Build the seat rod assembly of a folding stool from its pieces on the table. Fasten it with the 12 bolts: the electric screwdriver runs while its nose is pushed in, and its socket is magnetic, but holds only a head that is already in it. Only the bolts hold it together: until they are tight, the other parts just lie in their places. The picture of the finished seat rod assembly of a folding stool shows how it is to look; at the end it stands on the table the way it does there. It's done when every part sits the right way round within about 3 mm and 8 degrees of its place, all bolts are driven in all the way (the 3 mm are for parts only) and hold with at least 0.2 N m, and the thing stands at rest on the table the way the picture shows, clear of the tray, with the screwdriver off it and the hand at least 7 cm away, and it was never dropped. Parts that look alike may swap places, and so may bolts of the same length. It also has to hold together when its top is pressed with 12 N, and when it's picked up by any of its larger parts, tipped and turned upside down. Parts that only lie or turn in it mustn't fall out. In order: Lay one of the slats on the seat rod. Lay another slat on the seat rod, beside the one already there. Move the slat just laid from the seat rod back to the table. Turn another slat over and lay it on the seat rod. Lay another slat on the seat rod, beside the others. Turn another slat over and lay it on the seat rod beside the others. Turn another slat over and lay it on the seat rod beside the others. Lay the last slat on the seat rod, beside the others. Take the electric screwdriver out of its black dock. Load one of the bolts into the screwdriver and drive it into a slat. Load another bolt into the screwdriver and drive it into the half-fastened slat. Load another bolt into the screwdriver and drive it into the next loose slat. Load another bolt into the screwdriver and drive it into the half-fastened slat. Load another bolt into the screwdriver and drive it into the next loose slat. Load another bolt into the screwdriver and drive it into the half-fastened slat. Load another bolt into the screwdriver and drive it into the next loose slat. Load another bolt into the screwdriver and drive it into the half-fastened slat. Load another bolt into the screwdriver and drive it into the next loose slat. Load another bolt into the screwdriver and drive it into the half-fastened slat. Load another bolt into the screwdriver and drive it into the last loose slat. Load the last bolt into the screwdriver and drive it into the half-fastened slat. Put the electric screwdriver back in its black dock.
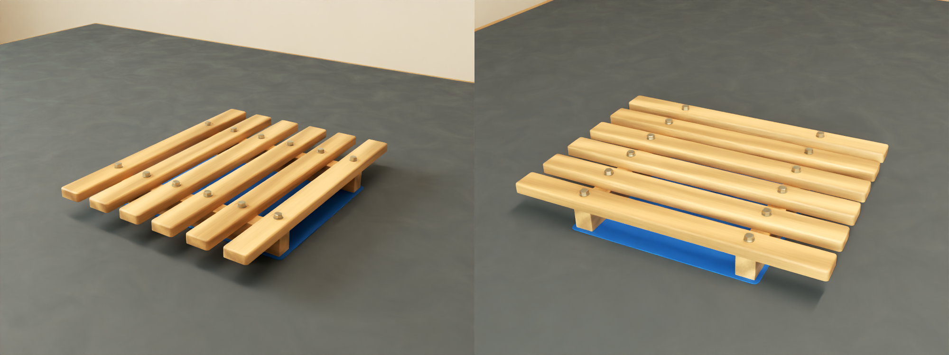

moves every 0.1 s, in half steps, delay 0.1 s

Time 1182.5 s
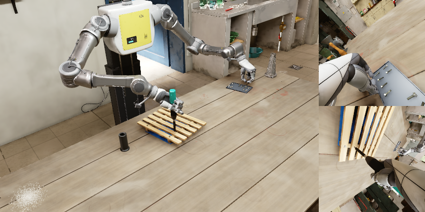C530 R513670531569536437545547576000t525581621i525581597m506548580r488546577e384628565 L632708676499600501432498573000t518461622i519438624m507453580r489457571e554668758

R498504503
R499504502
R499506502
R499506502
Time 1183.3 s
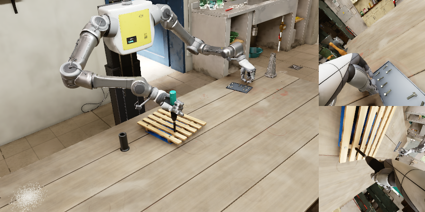C530 R514673531569536437544547576000t525581621i525581597m506548580r488546577e384629566 L632708677499600501432498573000t518461622i519438624m507453580r489457571e554668758

R497506501
hold
hold
R496506500
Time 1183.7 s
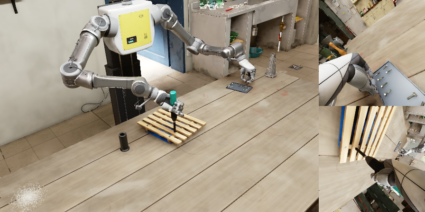C530 R514673531569537437544547576000t525581621i525581597m506548580r488546577e385629566 L632708676499600501432498573000t518461622i519438624m507453580r489457571e554668758

hold
hold
R497506501
hold
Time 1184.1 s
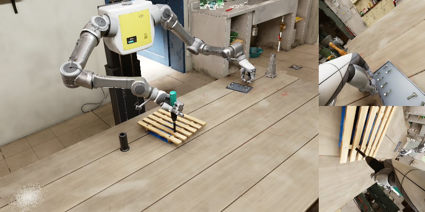C530 R514673531569537437544547576000t525581621i525581597m506548580r488546577e385628566 L632708676499600501432498573000t518461622i519438624m507453580r489457571e554668758

R496506502
hold
R494506501
R497506501
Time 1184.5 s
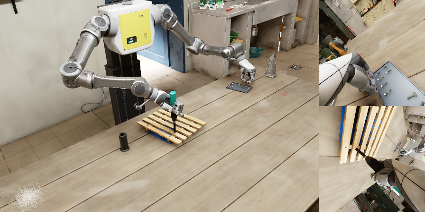C530 R514674531569537437544547576000t525581621i525581597m506548579r488546577e385629566 L632708676499600501432498573000t518461622i519438624m507453580r489457571e554668758

R497508501
hold
hold
hold
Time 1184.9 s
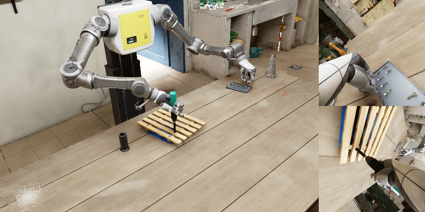C530 R514674531569537437544547576000t525581621i525581597m506548579r488546577e385629566 L632708676499600501432498573000t518461622i519438624m507453580r489457571e554668758

R497506501r500500496
hold
R496508500
hold
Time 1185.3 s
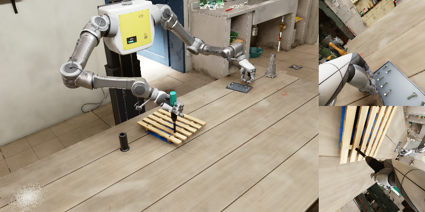C530 R514674531569537437544547576000t525581621i525580597m506548579r488546577e385629566 L632708676499600501432498573000t518461622i519438624m507453580r489457571e554668758

hold
hold
hold
R497506501
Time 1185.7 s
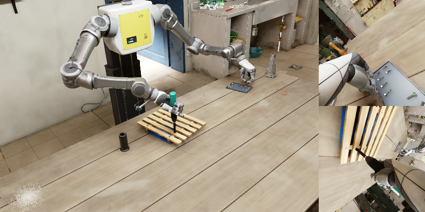C530 R514674531569537437544547576000t525581621i525581597m506548579r488546577e385629566 L632708677499600501432498573000t518461622i519438624m507453580r489457571e554668758

R497508501
hold
hold
R497508501
